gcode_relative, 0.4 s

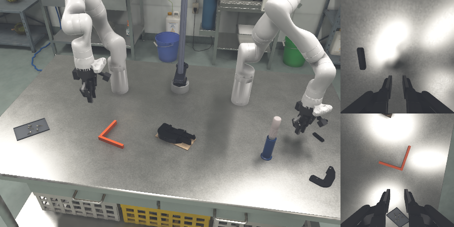R 431 -323 231, 1 0 -100, 100 0 1, 30. L 320 583 69, 0 -1 -100, 57 -82 1, 23. Camera 1390 157 978, -76 -12 -64, -15 99 0

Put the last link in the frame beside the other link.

T2 G91 G1 X-7.3 Y54.7 Z-8.5 A0.1 B0.0 C0.4 S23.2
